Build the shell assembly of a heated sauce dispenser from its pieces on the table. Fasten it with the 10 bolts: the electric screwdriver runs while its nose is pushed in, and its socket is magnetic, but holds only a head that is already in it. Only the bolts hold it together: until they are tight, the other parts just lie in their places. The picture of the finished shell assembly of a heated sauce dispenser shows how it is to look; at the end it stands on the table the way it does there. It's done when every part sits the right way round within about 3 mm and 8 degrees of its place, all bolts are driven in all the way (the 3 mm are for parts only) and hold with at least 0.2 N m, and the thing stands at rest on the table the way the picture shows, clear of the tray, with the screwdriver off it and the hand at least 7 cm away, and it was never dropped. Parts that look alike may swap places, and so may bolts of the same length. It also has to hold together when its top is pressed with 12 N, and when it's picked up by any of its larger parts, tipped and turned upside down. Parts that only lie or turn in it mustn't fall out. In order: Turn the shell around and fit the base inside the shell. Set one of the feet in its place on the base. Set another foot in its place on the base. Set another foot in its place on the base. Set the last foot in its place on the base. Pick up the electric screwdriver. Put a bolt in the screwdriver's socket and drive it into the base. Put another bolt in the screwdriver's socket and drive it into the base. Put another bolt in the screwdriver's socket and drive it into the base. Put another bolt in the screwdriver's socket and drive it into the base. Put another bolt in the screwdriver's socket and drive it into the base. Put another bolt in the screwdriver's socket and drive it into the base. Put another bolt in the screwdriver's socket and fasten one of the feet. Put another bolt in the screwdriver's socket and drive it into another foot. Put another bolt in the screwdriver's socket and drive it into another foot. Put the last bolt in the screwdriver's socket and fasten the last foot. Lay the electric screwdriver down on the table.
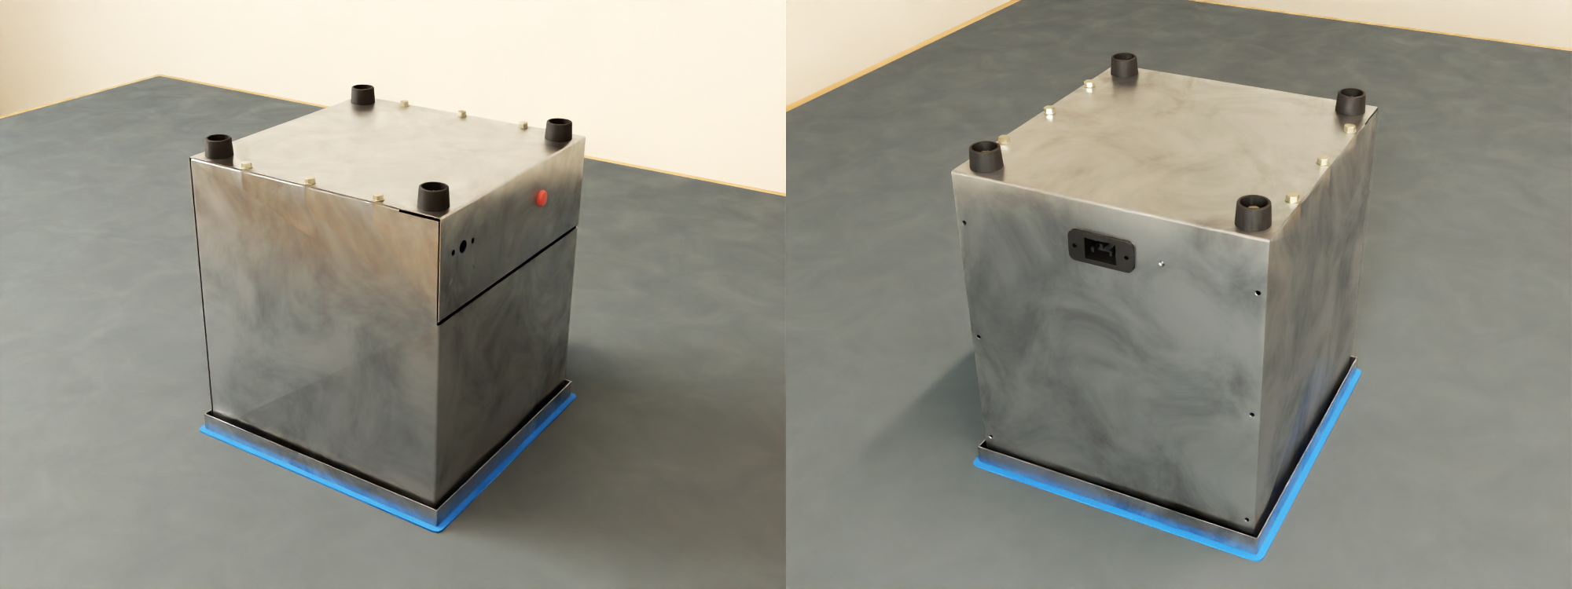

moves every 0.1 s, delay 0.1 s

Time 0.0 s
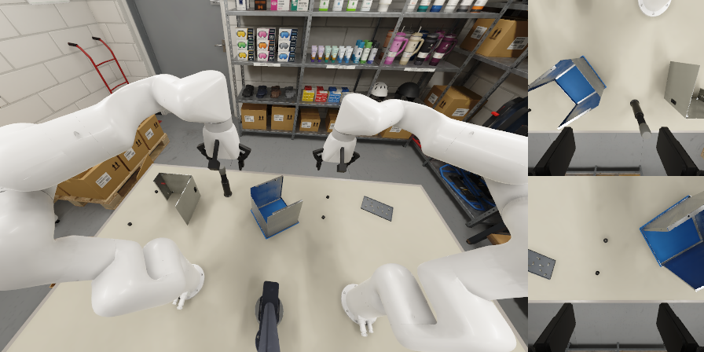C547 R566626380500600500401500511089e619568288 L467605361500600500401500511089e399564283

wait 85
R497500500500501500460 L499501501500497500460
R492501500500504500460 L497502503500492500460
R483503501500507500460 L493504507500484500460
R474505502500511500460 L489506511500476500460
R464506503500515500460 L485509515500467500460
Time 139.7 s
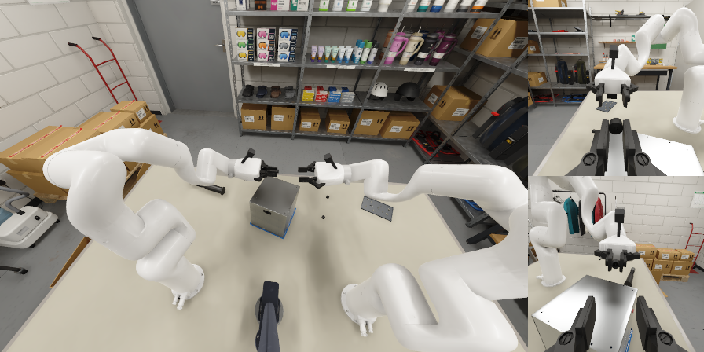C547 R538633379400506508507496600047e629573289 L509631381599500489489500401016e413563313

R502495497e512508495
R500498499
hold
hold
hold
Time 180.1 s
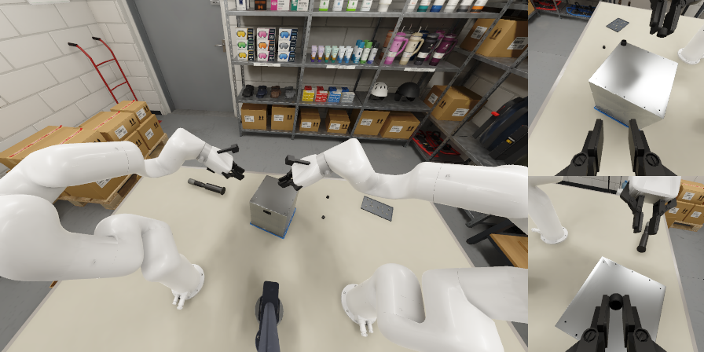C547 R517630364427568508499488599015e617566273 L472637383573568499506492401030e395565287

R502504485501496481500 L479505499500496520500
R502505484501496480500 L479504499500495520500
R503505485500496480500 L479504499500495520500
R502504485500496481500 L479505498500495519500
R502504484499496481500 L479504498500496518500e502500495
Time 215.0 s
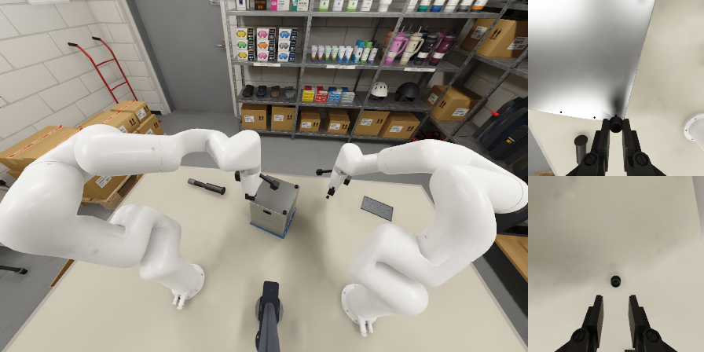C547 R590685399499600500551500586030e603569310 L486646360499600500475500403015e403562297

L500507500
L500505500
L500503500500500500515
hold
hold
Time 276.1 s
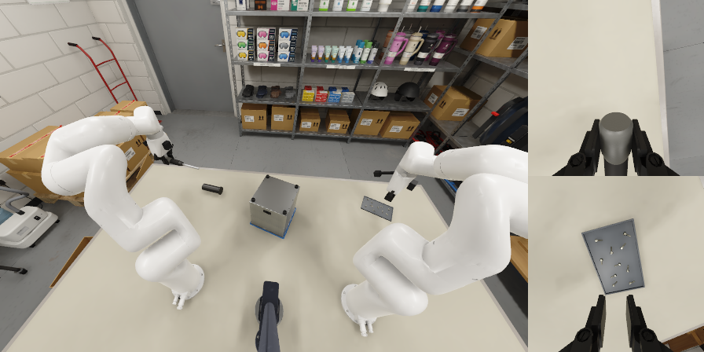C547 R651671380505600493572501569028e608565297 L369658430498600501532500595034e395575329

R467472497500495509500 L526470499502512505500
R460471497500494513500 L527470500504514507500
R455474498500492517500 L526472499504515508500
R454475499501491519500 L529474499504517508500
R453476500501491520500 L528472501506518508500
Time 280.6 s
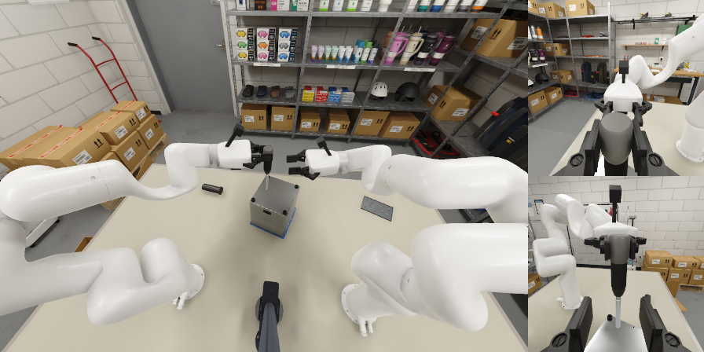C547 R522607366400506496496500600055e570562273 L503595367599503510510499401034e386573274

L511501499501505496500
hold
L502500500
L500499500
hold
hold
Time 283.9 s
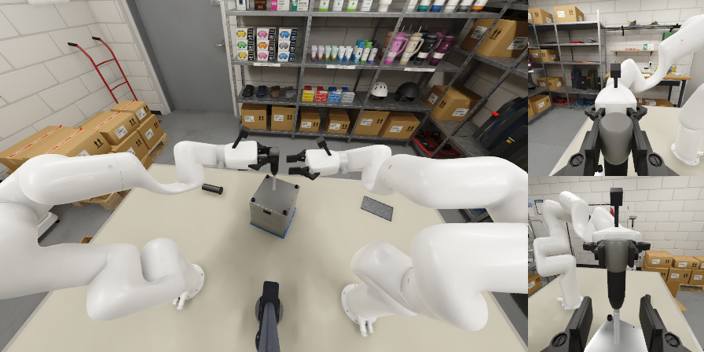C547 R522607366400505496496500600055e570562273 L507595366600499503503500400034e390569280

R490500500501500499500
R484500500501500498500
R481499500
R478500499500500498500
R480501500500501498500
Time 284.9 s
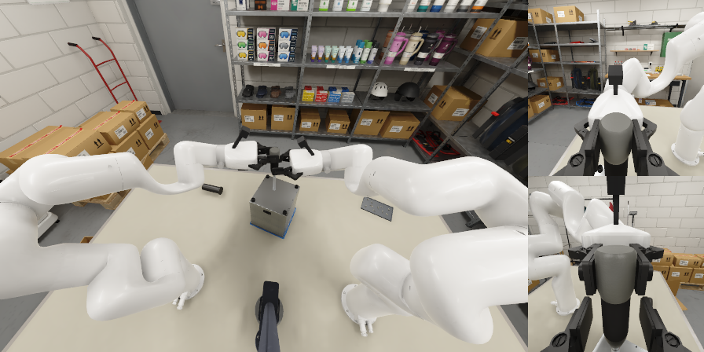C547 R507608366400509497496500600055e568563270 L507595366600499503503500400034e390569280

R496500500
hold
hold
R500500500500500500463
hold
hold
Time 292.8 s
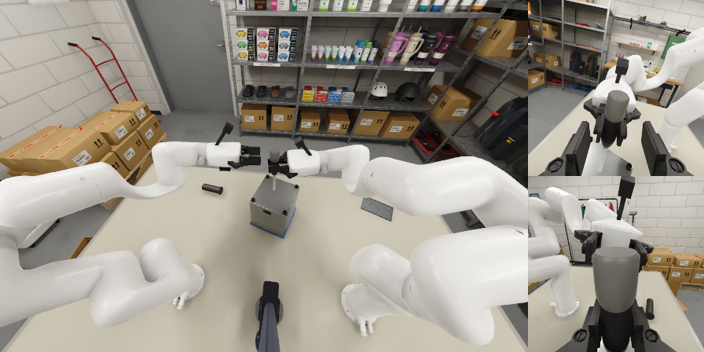C547 R505608366400509497496500600028e568563270 L493596365600508504506476403060e386575269

L494497500481498506500
L494498500482497506500
R500500500500500501500 L494496500482497506500
R499500500 L495496500482497506500
R498500500500500502500 L496495501482496506500
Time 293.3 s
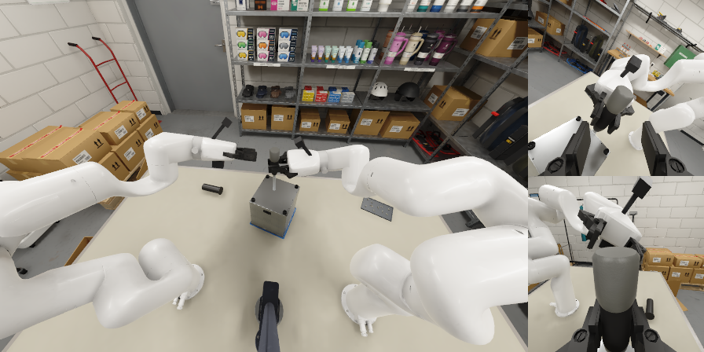C547 R505608366400508497497500600028e568562270 L489595365598521504515444419060e390574264

R497499500500500502500 L498495500483496506500
L497494501482495507500
R499499500500500501500 L498494500482495507500
R499500500500500501500 L498493500482494506500
L499494500483494506500
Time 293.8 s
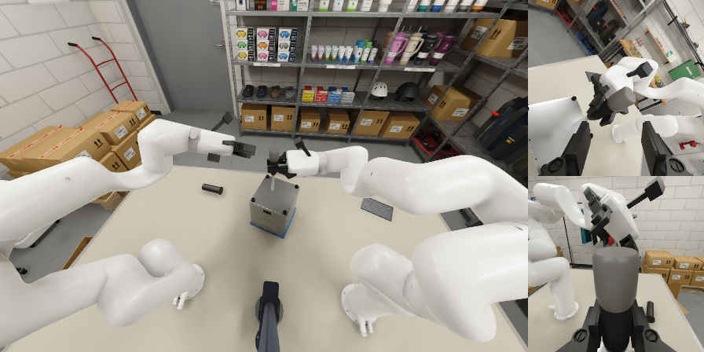C547 R505608366400506497497500600028e568562270 L487592366595532504527425439060e394573263

L500493501483494506500
L501494501483493506500
L501494500483493506500
L500493500484492506500
R500499500 L501494500484492506500
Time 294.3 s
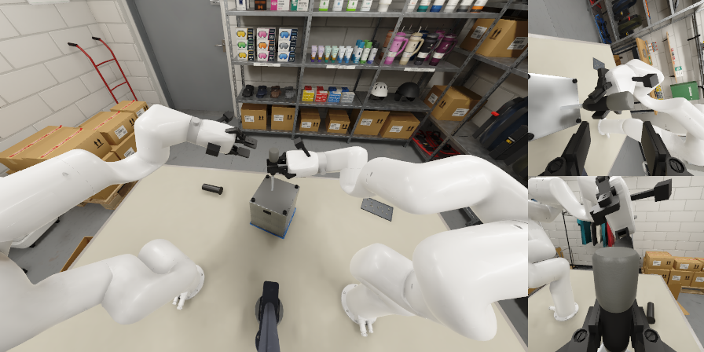C547 R504608366400505497496500600028e569562271 L487589366591542504541414469060e399571262

L501493500484492506500
L502494500483492506500
L501494501484491506500
L501494501484490506500
L501493500485490506500
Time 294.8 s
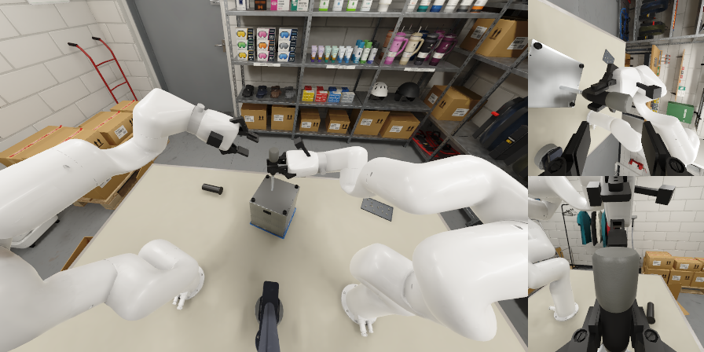C547 R504608366400505497496500600028e569562271 L488586366585553503553415502060e404569263

L502493500485490506500
L502494501486490507500
L502493501486489507500
L502494500486489506500
L501494500486488506500
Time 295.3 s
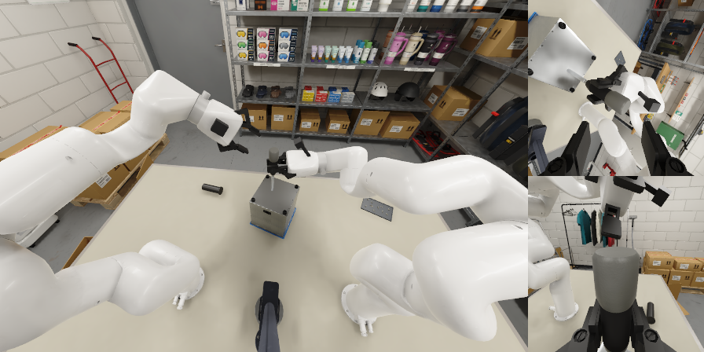C547 R504608366400506497496500600028e569562271 L489582366578563503558426534060e409567265

L502494500486488506500
L503494501487488506500
L504495501487488506500
L505496500487487507500
L505498500487486507500
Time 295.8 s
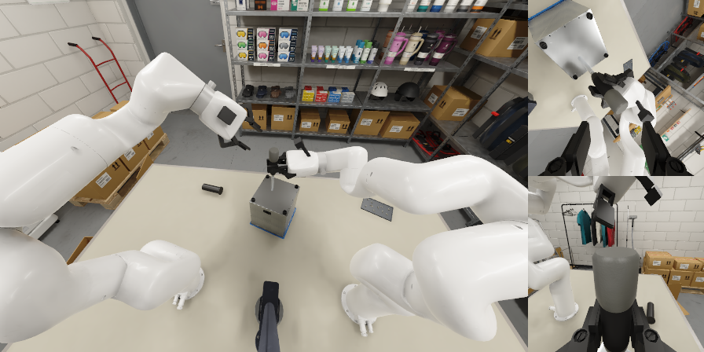C547 R504608366400506497496500600028e569562271 L490579366570571503554444563060e414565267

L506497500489486506500
L505498500489486506500
L506499499488486506500
L506499500489486506500
L506502500489486506500
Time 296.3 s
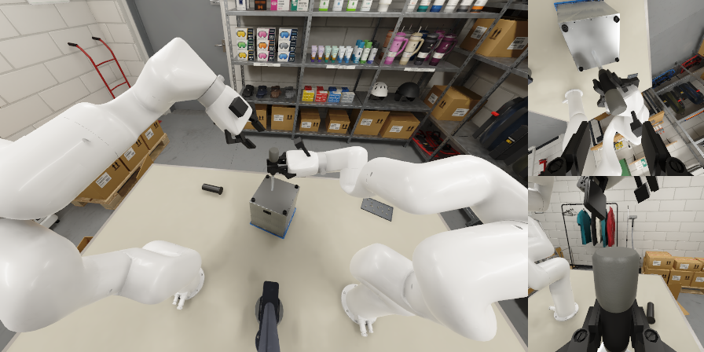C547 R504608366400506497496500600028e569562271 L493578366561579503540466585060e418564270

L506502500490485507500
L505503500490485507500
L507503499491485506500
L506503500491484506500
L508505499491485506500
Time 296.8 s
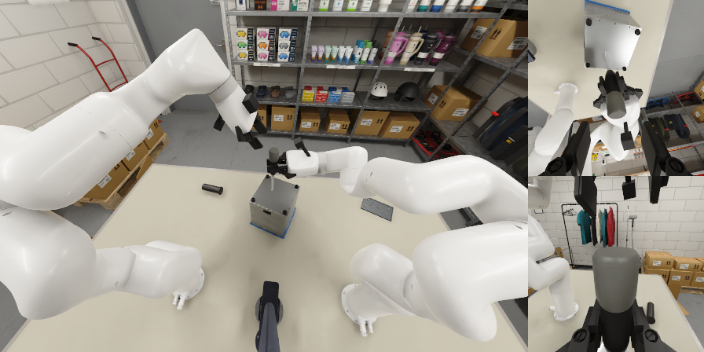C547 R504608366400506497497500600028e569562271 L496579366551586503518486597060e422562274

L509506499493488505500
L510506500495490504500
L509507500496493503500
L509505499498497502500
L505503500
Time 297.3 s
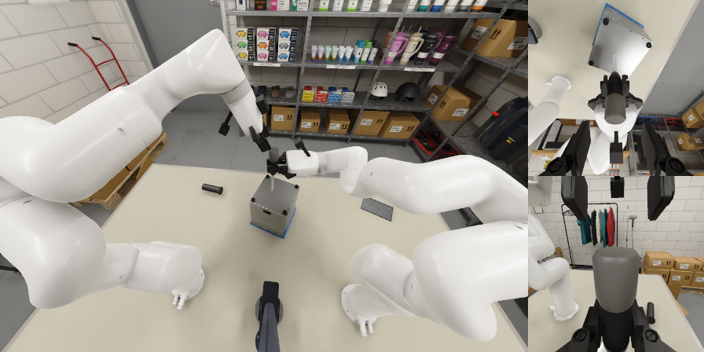C547 R504608366400506497497500600028e569562271 L501582366543590502497499600060e425561278

L502502499500500500500
hold
hold
hold
hold
hold
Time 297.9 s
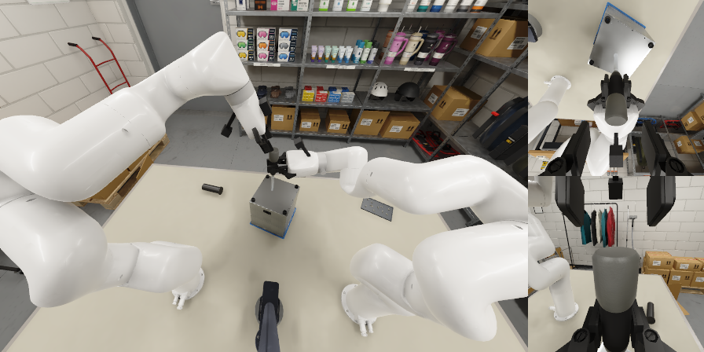C547 R504608366400506497497500600028e569562271 L501583366543590502497499600060e425561277

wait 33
L502504500
L504509500
L507516500
L509519501
L512523500
L511522500
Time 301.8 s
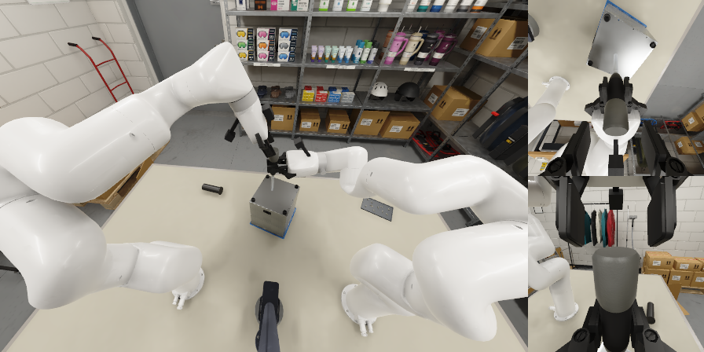C547 R504608366400506497497500600028e569562271 L504588366542591502497500600060e425562277

L508517500
L505512501
L504507500
L502505500
hold
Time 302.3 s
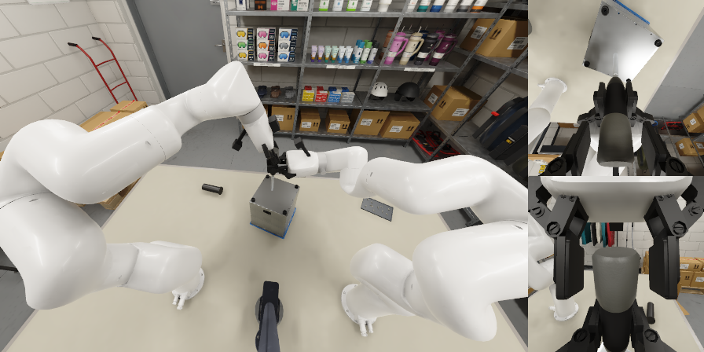C547 R504608366400506497497500600028e569562271 L508597366542591502497500600060e425562277

hold
L500499500500500500460
hold
hold
hold
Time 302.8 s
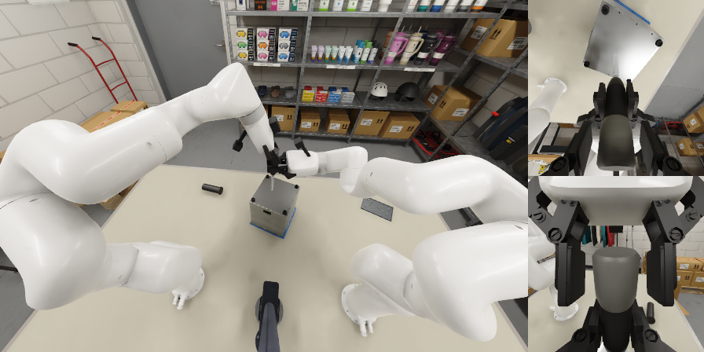C547 R504608366400506497497500600028e569562271 L508597366542591502497500600052e425562277

hold
hold
hold
hold
hold
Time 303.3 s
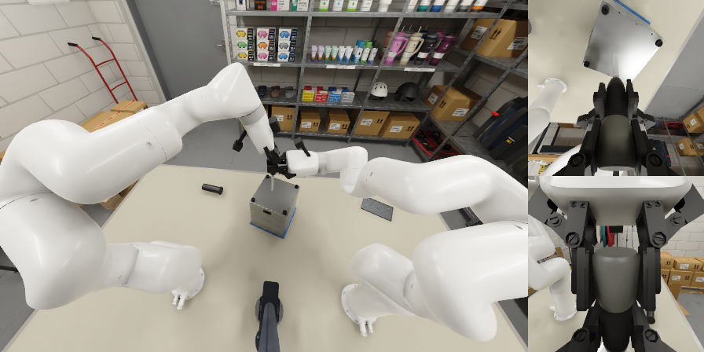C547 R504608366400506497497500600028e569562271 L508597366542591502497500600034e425562277

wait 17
R500500500500500501526
hold
hold
hold
hold
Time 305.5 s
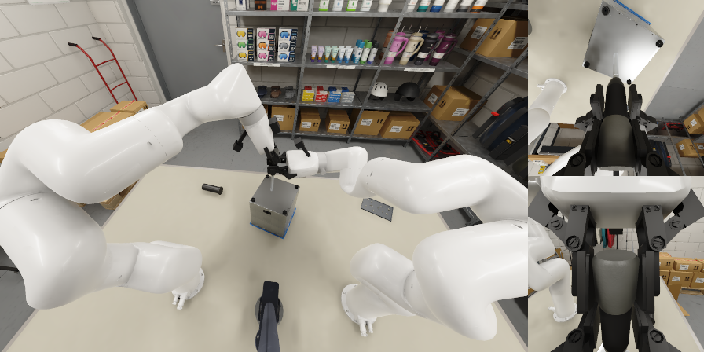C547 R504608366400505497497500600040e569562271 L508597366542591501497500600034e425562277

hold
hold
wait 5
R502499500
R507499500
R515499501e497501500
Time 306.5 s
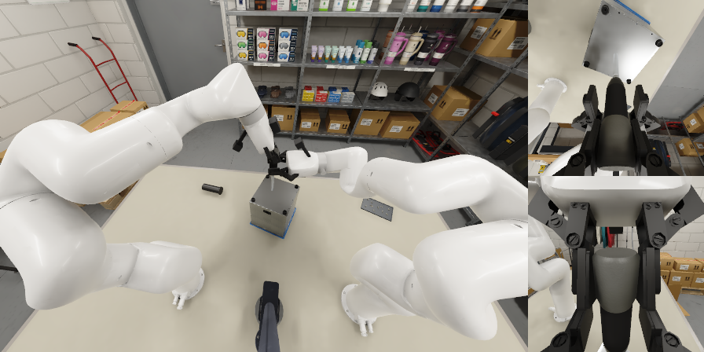C547 R505608366400505496496500600054e569562271 L508597366542591502497500600034e425562277

R523499501
R526499501
R523499501
R518499500500500500460
R514499500500499500460
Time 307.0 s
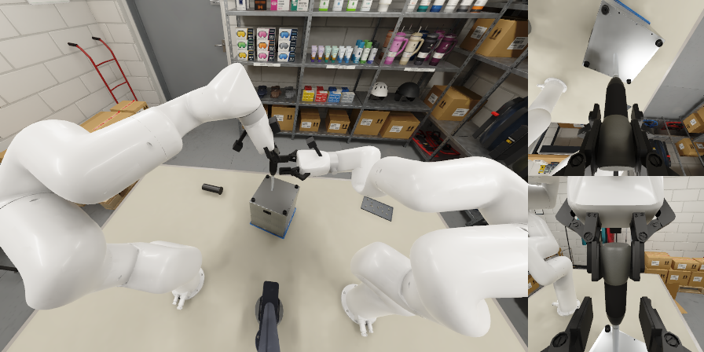C547 R515607367400505497497500600054e569562272 L508597366542591502497500600034e425562277

R518500502500500499460
R526501503499500498462
R536504505497500495500
R544507508495499492500
R549510511494500488500
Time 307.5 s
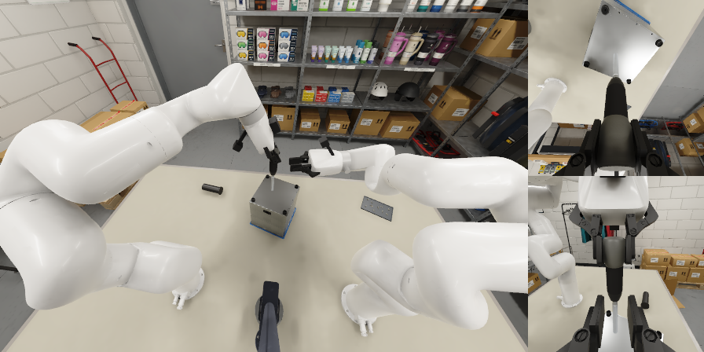C547 R527608368400508497497502600022e571561274 L508597366542591502497500600034e425562277

R549514514492500484500
R548518515491501482500
R546521515491501481500
R548523515491502480500
R545523512491503481500
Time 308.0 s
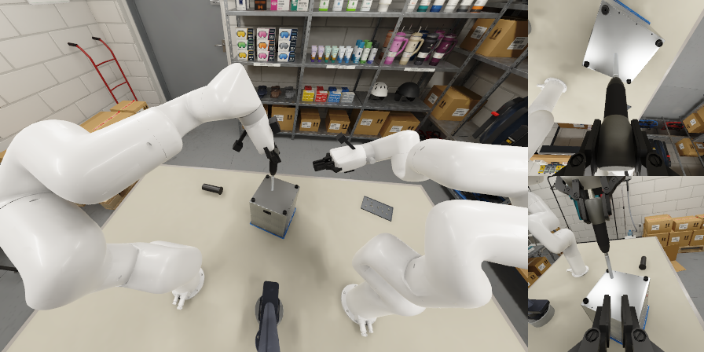C547 R552616375406534496501516599012e581560282 L508597366542591502497500600034e425562277

R548523511491504480500
R548523508491504480500
R548522506492505480500
R548522504493506481500
R548522502493506481500
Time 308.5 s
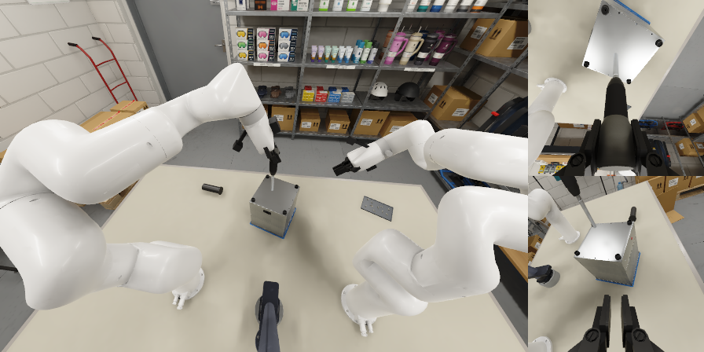C547 R577628380422562494516529594012e590560288 L508597366542591502497500600034e425562277

R550523501493506480500
R551523499494507480500
R549522498495507480500
R549524497495507479500
R549524496495508479500
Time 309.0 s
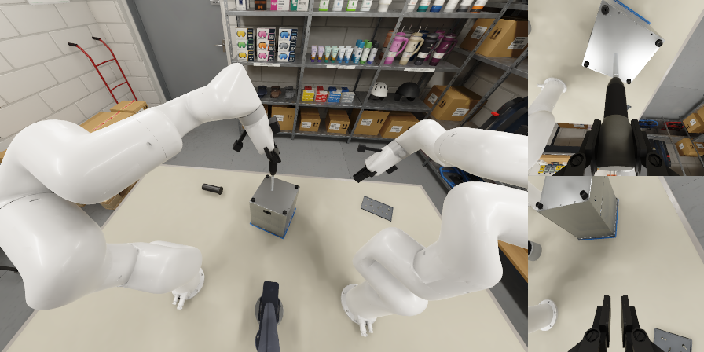C547 R602640380446584494537530588012e594561290 L508597366542591502497500600034e425562277

R549523496496508480500
R549523497497509480500
R548524498498509480500
R548524500499509480500
R547526502499508481500e513503504
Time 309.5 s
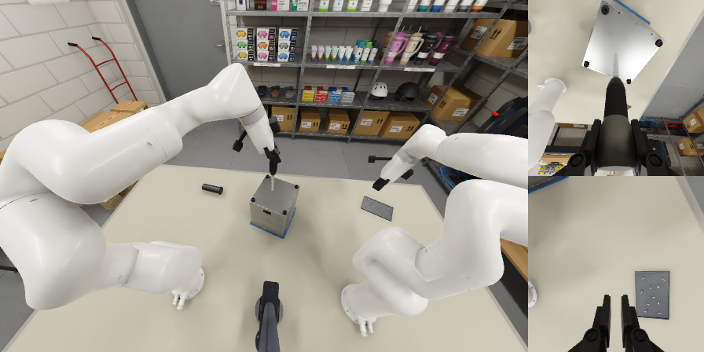C547 R628652379477597493559519579012e597562291 L508597366542591502497500600034e425562277

R544528504500507482500
R537532503500506485500
R528533503500505489500
R521533502500503493500
R511526502
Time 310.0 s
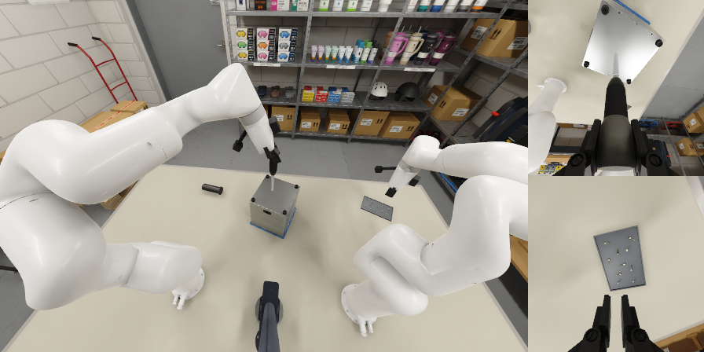C547 R650667380503600493571503570012e606564295 L508597366542591502497500600034e425562277

R504518502
R501510500
hold
hold
hold
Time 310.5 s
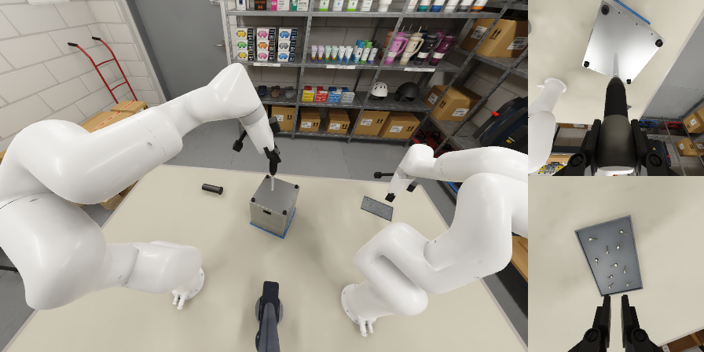C547 R653675380506600493572500570012e610566298 L508597366542591502497500600034e425562277

hold
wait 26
R500500500500500500496
R497502499500501499500
R493505496499501499500
R488512493498501498500
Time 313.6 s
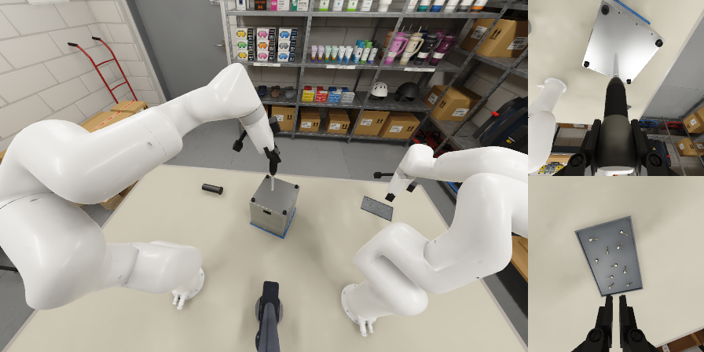C547 R653675380506600493572500569005e610566298 L508597366542591502497500600034e425562277

R487518491496502496500
R485525490495502496500
R487528491495502496500
R492526494497502496500
R496519498498501497500
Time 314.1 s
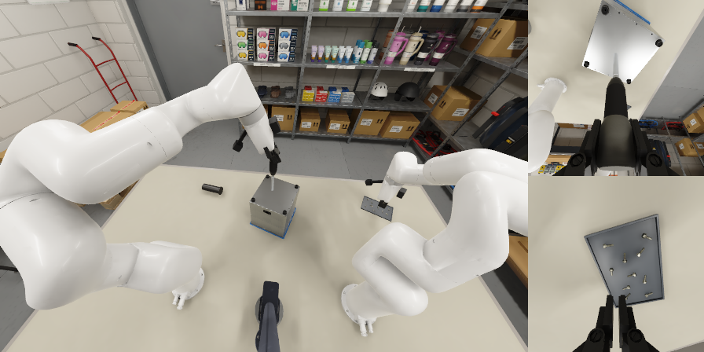C547 R647685376511598486574501567006e610567301 L508597366542591502497500600034e425562277

R498511499
R500504500
hold
hold
R500500500
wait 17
R500502500499500499500
